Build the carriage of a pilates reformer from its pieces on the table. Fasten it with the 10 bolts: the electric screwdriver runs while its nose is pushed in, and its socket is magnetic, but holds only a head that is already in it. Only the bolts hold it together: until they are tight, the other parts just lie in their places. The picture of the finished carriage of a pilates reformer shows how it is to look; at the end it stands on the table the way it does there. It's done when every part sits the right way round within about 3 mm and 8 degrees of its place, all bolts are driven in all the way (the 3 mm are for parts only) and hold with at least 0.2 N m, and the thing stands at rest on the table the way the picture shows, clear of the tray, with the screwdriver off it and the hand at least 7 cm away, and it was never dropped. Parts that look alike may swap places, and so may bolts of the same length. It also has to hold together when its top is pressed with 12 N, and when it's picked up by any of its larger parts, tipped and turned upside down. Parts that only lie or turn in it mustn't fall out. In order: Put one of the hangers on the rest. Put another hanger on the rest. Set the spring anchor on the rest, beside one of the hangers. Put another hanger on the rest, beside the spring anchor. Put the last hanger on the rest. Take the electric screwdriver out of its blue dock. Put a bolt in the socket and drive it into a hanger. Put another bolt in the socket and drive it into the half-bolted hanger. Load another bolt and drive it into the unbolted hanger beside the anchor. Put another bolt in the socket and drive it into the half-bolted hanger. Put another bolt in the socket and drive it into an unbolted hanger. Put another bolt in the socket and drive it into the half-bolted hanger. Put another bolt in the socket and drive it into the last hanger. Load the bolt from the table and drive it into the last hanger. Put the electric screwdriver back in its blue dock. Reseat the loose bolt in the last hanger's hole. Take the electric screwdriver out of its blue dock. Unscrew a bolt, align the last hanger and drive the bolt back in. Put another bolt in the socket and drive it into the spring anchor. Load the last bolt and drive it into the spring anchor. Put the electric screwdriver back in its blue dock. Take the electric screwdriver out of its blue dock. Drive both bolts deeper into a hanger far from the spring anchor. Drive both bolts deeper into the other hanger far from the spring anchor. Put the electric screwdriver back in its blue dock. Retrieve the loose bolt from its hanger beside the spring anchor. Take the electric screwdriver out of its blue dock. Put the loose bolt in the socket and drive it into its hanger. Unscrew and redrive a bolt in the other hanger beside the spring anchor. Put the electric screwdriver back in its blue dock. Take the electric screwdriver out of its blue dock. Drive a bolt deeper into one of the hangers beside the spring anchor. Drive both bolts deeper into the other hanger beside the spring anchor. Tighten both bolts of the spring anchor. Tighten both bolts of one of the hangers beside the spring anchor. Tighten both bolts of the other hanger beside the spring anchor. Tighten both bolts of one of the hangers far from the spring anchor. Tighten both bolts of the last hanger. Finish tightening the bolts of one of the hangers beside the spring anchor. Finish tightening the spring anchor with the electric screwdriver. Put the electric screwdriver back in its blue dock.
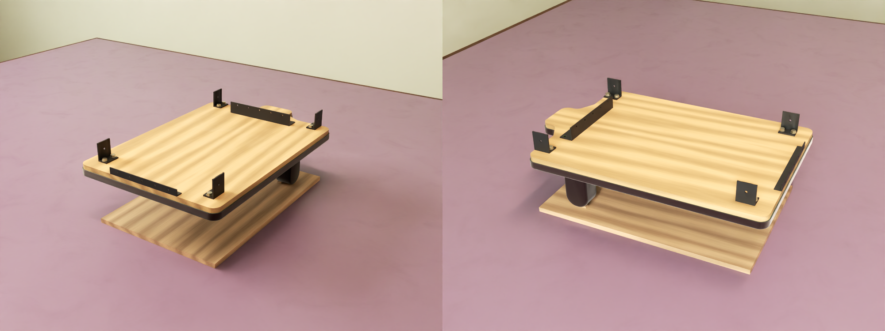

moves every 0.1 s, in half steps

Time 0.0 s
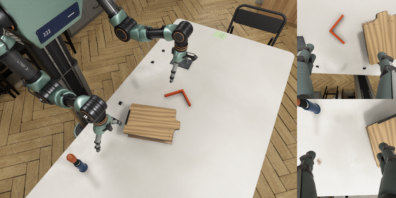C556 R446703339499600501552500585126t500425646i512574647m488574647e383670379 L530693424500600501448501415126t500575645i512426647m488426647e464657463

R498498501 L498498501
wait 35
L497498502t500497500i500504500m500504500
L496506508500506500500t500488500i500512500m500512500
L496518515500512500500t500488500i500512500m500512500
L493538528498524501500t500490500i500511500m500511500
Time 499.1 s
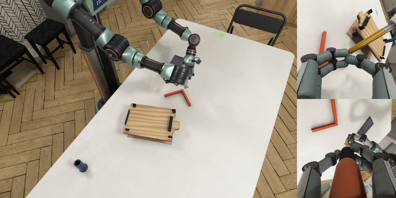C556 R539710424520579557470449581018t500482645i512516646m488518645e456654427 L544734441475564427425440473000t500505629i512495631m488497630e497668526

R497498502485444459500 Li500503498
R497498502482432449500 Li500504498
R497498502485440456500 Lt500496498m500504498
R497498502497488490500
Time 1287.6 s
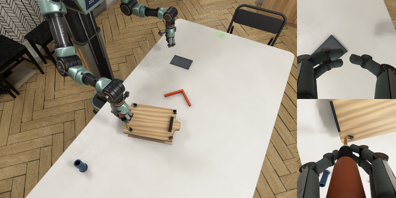C556 R459719369502600499588498453019t500478645i512514646m488513646e395671418 L526739527501600500469500595011t500514630i512486631m488486631e458688568

R498492504500606500500
R500490503500608500500
R498490501500606500500
R498490501500608500500
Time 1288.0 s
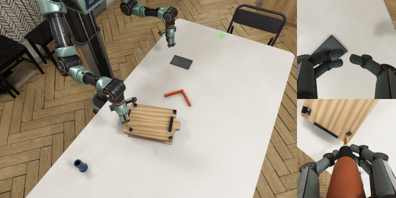C556 R459718369501600498532498405019t500478645i512514646m488513646e396671418 L526739527501600500469500595011t500514630i512486631m488486631e458688568

R497492502500604500500
R498492504500606500500
R498492504500604500500
R498494504500608500500
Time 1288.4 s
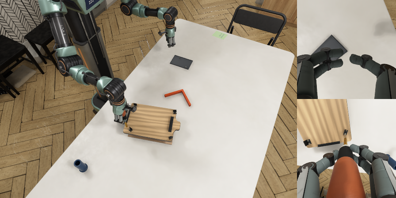C556 R459717369499600498459498409019t500478645i512514646m488513646e397671418 L526739527501600500469500595011t500514630i512486631m488486631e458688568

R498496504498606501500
R498496504498606501500
R498496504500604500500
R498496504500606500500
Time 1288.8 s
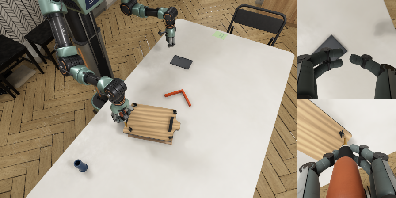C556 R458717369497600499408497460019t500478645i512514646m488513646e398671418 L526739527501600500469500595011t500514630i512486631m488486631e458688568

R498494504500608500500
R500494503500604500500
R500494503500572500500
R500496503500530500500
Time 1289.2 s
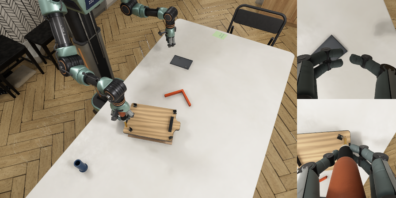C556 R458717369497600501403497526019t500478645i512514646m488513646e398671418 L526739527501600500469500595011t500514630i512486631m488486631e458688568

R498496504
hold
R497496502497500500500
hold
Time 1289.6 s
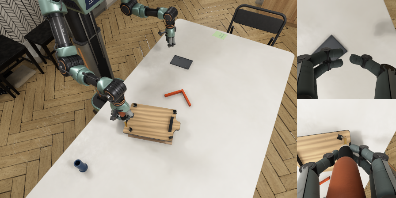C556 R458717370497600501404497529019t500478645i512514646m488513646e398671418 L526739527501600500469500595011t500514630i512486631m488486631e458688568

R500496503500500500500
R500494503
hold
hold
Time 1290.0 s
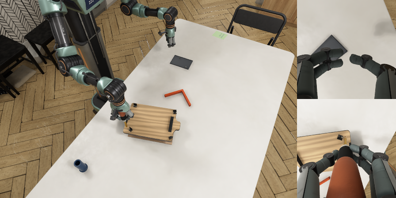C556 R458717370497600501404497529019t500478645i512514646m488513646e398671418 L526739527501600500469500595011t500514630i512486631m488486631e458688568

hold
hold
hold
hold
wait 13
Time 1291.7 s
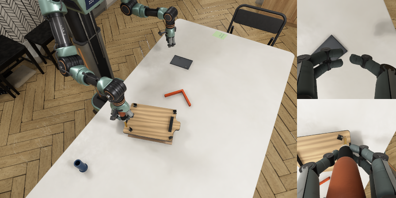C556 R458717370497600501404497529019t500478645i512514646m488513646e398671418 L526739527501600500469500595011t500514630i512486631m488486631e458688568

hold
hold
hold
hold
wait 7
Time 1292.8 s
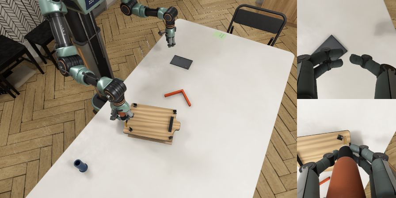C556 R458717370497600501404497529019t500478645i512514646m488513646e398671418 L526739527501600500469500595011t500514630i512486631m488486631e458688568

hold
hold
hold
hold
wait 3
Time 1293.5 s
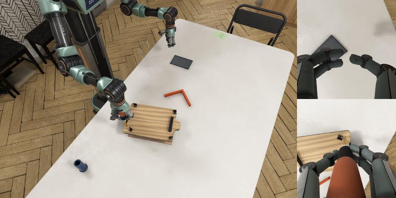C556 R458717370497600501404497529019t500478645i512514646m488513646e398671418 L526739527501600500469500595011t500514630i512486631m488486631e458688568

hold
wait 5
R498492501500498500500
R498490501500492500500
R498488501499476498500
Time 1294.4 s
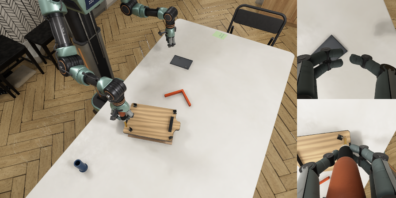C556 R458716369497600501404497526019t500478645i512514646m488513646e398670418 L526739527501600500469500595011t500514630i512486631m488486631e458688568

R501488502500456497500
R501490502502432499500
R503492500502412499500
R503496500502402496500
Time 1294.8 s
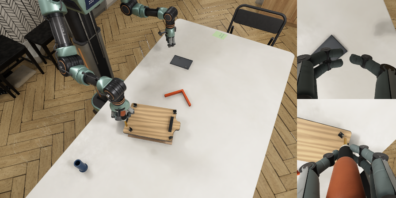C556 R459715369498600501402498483019t500478645i512514646m488513646e398670417 L526739527501600500469500595011t500514630i512486631m488486631e458688568

R503496498502396496500
R503496498502392496500
R504496499502394496500
R504496499502392496500
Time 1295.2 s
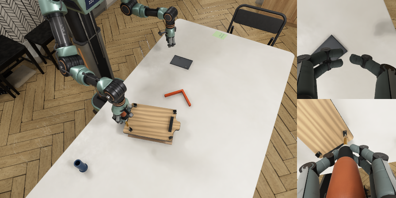C556 R460715368500600502439501420019t500478645i512514646m488513646e399669417 L526739527501600500469500595011t500514630i512486631m488486631e458688568

R503496500500394497500
R503494500499392496500
R503494500501392494500
R503494500501392494500
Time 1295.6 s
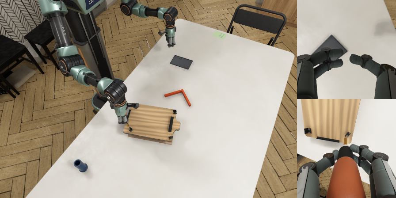C556 R461715368501600503511503401019t500478645i512514646m488513646e400669416 L526739527501600500469500595011t500514630i512486631m488486631e458688568

R503496500499394496500
R504498499499394496500
R503498498499392496500
R504496499499394496500
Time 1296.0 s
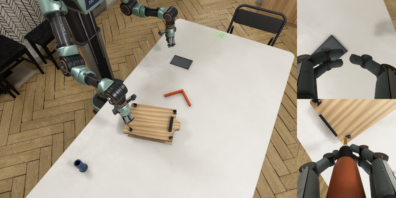C556 R462716367501600504576502435019t500478645i512514646m488513646e401669416 L526739527501600500469500595011t500514630i512486631m488486631e458688568

R503494500499394496500
R503496500499390496500
R502496499499394496500
R503496498499394496500
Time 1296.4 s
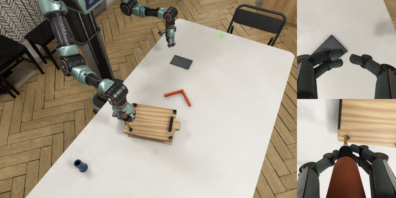C556 R462716367501600505600498504019t500478645i512514646m488513646e402668416 L526739527501600500469500595011t500514630i512486631m488486631e458688568

R504496499498392494500
R503496500498394494500
R503496500498396494500
R503494500498404494500
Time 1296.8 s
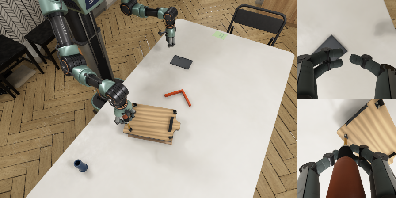C556 R463716366502600505570495572019t500478645i512514646m488513646e403668415 L526739527501600500469500595011t500514630i512486631m488486631e458688568

R503496500498418497500
R500496500498442497500
R501496502499464498500
R500496503499482498500
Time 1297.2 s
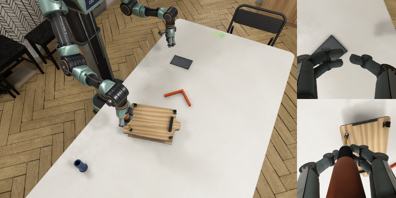C556 R464716365502600505532495595019t500478645i512514646m488513646e403667415 L526739527501600500469500595011t500514630i512486631m488486631e458688568

hold
hold
R498494501
hold
hold
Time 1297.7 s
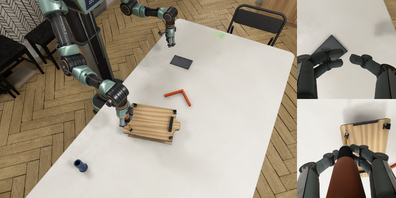C556 R464716365502600505529495595019t500478645i512514646m488513646e403667415 L526739527501600500469500595011t500514630i512486631m488486631e458688568

hold
hold
hold
hold
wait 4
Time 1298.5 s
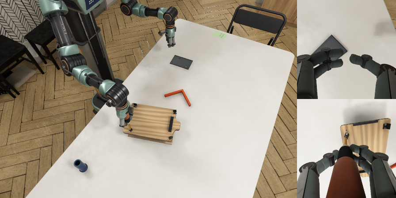C556 R464716365502600505530495595019t500478645i512514646m488513646e403667415 L526739527501600500469500595011t500514630i512486631m488486631e458688568

hold
hold
hold
hold
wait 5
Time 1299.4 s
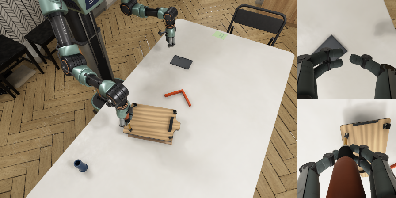C556 R464716365502600505530495595019t500478645i512514646m488513646e403667415 L526739527501600500469500595011t500514630i512486631m488486631e458688568

hold
hold
hold
hold
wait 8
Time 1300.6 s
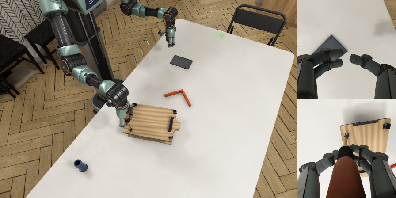C556 R464716365502600505530495595019t500478645i512514646m488513646e403667415 L526739527501600500469500595011t500514630i512486631m488486631e458688568

hold
hold
hold
hold
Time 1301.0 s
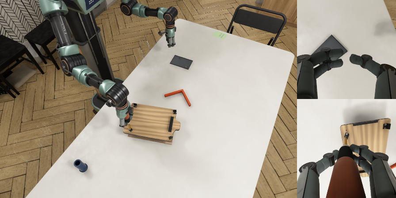C556 R464716365502600505530495595019t500478645i512514646m488513646e403667415 L526739527501600500469500595011t500514630i512486631m488486631e458688568

hold
hold
hold
hold
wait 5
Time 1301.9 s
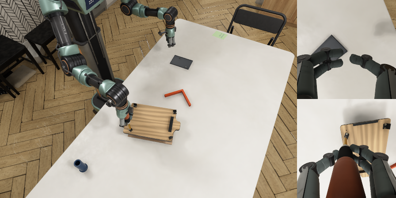C556 R464716365502600505530495595019t500478645i512514646m488513646e403667415 L526739527501600500469500595011t500514630i512486631m488486631e458688568

hold
hold
hold
hold
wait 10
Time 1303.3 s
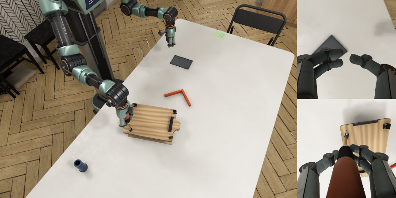C556 R464716365502600505530495595019t500478645i512514646m488513646e403667415 L526739527501600500469500595011t500514630i512486631m488486631e458688568

hold
hold
hold
hold
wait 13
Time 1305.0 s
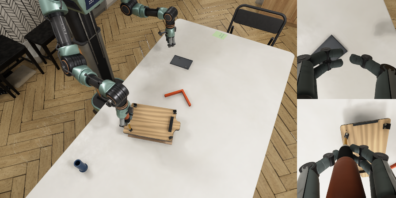C556 R464716365502600505530495595019t500478645i512514646m488513646e403667415 L526739527501600500469500595011t500514630i512486631m488486631e458688568

hold
hold
hold
hold
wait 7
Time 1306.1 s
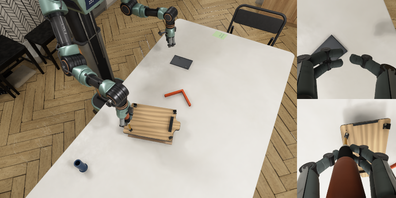C556 R464716365502600505530495595019t500478645i512514646m488513646e403667415 L526739527501600500469500595011t500514630i512486631m488486631e458688568

hold
hold
hold
hold
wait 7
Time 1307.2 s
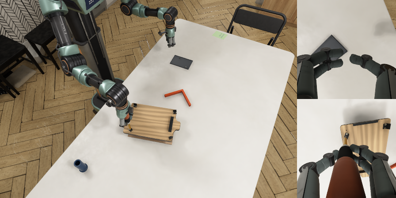C556 R464716365502600505530495595019t500478645i512514646m488513646e403667415 L526739527501600500469500595011t500514630i512486631m488486631e458688568

hold
hold
hold
hold
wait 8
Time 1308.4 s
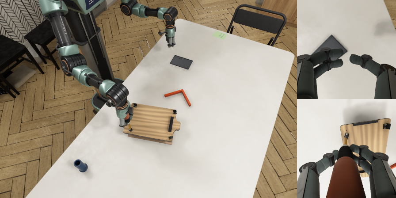C556 R464716365502600505530495595019t500478645i512514646m488513646e403667415 L526739527501600500469500595011t500514630i512486631m488486631e458688568

hold
hold
hold
hold
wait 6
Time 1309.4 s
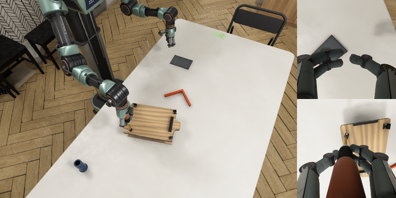C556 R464716365502600505530495595019t500478645i512514646m488513646e403667415 L526739527501600500469500595011t500514630i512486631m488486631e458688568

hold
hold
hold
hold
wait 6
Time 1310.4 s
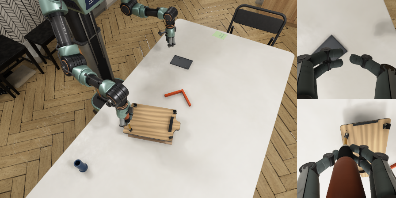C556 R464716365502600505530495595019t500478645i512514646m488513646e403667415 L526739527501600500469500595011t500514630i512486631m488486631e458688568

hold
hold
hold
hold
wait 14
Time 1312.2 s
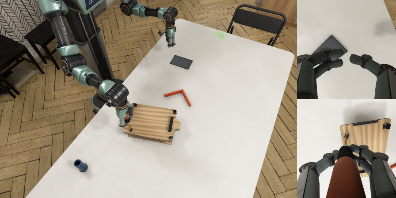C556 R464716365502600505530495595019t500478645i512514646m488513646e403667415 L526739527501600500469500595011t500514630i512486631m488486631e458688568

hold
hold
hold
hold
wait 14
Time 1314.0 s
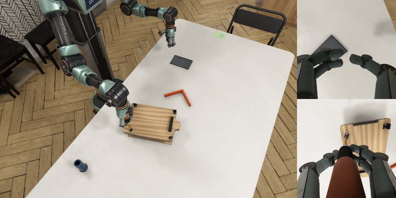C556 R464716365502600505530495595019t500478645i512514646m488513646e403667415 L526739527501600500469500595011t500514630i512486631m488486631e458688568

hold
hold
hold
hold
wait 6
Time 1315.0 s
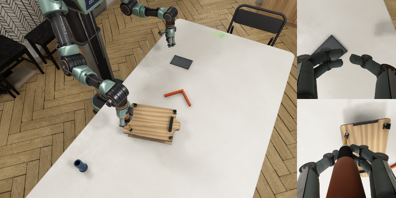C556 R464716365502600505530495595019t500478645i512514646m488513646e403667415 L526739527501600500469500595011t500514630i512486631m488486631e458688568

hold
hold
hold
hold
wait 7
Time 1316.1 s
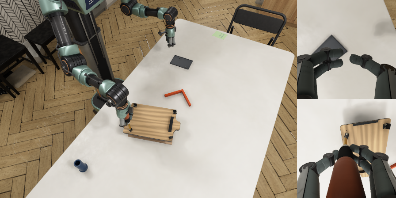C556 R464716365502600505530495595019t500478645i512514646m488513646e403667415 L526739527501600500469500595011t500514630i512486631m488486631e458688568

hold
hold
hold
hold
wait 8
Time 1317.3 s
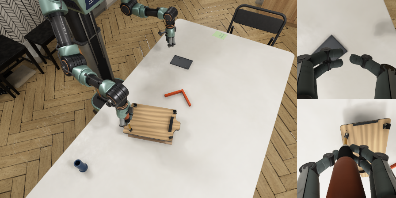C556 R464716365502600505530495595019t500478645i512514646m488513646e403667415 L526739527501600500469500595011t500514630i512486631m488486631e458688568

hold
hold
hold
hold
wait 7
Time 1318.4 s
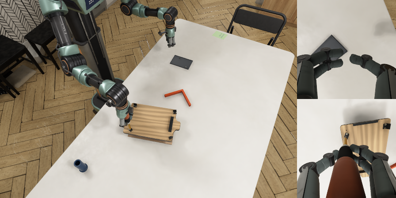C556 R464716365502600505530495595019t500478645i512514646m488513646e403667415 L526739527501600500469500595011t500514630i512486631m488486631e458688568

hold
hold
hold
hold
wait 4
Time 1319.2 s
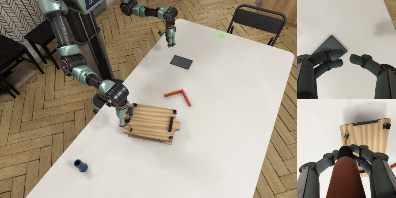C556 R464716365502600505530495595019t500478645i512514646m488513646e403667415 L526739527501600500469500595011t500514630i512486631m488486631e458688568

hold
hold
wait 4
R498498504
R498502504
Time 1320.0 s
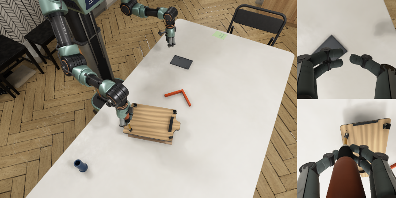C556 R464716365502600505530495595019t500478645i512514646m488513646e403667415 L526739527501600500469500595011t500514630i512486631m488486631e458688568

R498508504
R497512502
R497514502
R498512501
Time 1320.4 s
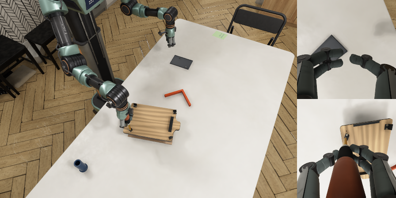C556 R464719365502600505530495595019t500478645i512514646m488513646e403668416 L526739527501600500469500595011t500514630i512486631m488486631e458688568

R500506503
R500500503
hold
hold
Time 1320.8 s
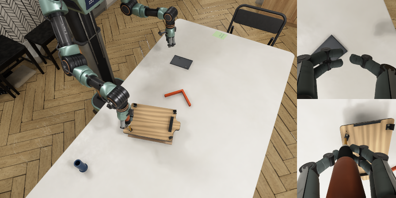C556 R464721365502600505530495595019t500478645i512514646m488513646e403668416 L526739527501600500469500595011t500514630i512486631m488486631e458688568

hold
hold
hold
hold
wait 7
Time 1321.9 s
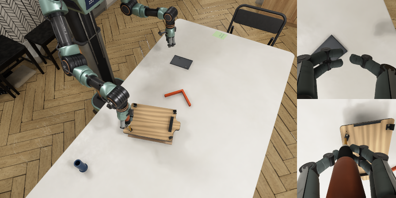C556 R464721365502600505530495595019t500478645i512514646m488513646e403668416 L526739527501600500469500595011t500514630i512486631m488486631e458688568

hold
hold
hold
hold
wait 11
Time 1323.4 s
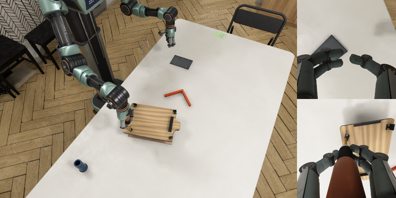C556 R464721365502600505530495595019t500478645i512514646m488513646e403668416 L526739527501600500469500595011t500514630i512486631m488486631e458688568

R500498503
R501500504
R501500504
R500500503
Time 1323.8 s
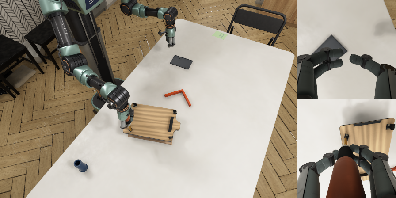C556 R464721366502600505530495595019t500478645i512514646m488513646e404668417 L526739527501600500469500595011t500514630i512486631m488486631e458688568

hold
R500498503
hold
hold
R498496501
